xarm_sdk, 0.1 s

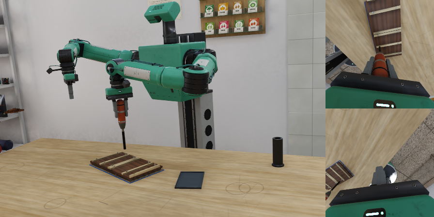R 520 -291 273, 0 0 -100, -41 -91 0, 0. L 515 110 217, 0 0 -100, 90 -43 0, 34. Base. Camera 1435 1323 528, -68 -70 -19, -70 71 -8
right.set_servo_cartesian([519.8, -291.1, 273.2, 179.8, 0.2, -24.5])
right.set_gripper_position(0)
left.set_servo_cartesian([514.5, 110.2, 217.5, -179.9, 0.1, 64.6])
left.set_gripper_position(262)
base.move(0.0, 0.0, 0.0)

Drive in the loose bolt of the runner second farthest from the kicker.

right.set_servo_cartesian([519.6, -291.4, 272.7, 179.8, 0.2, -24.5])
left.set_servo_cartesian([513.9, 108.0, 201.7, -180.0, 0.1, 64.6])
left.set_gripper_position(2)
